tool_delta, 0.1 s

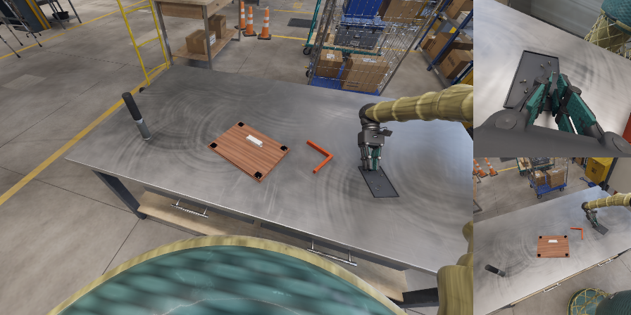R 550 629 479, -12 50 -86, -99 -1 13, 12. Camera 664, 0 77 64, 100 0 0

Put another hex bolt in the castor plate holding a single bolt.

R500500500500500500488
